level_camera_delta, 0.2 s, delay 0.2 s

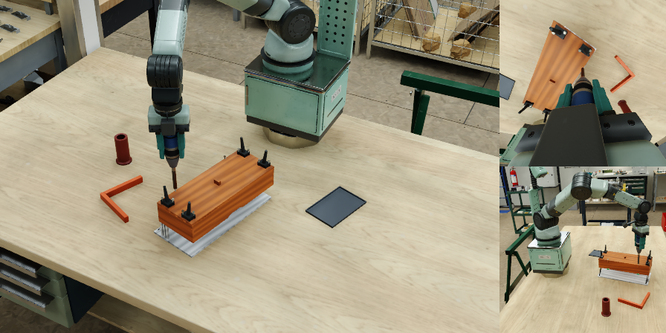R -189 998 1370, 1 100 -1, -100 0 -3, 37. Camera 1239, 0 61 80, 100 0 0

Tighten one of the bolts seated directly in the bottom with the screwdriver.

R500504500500500500490
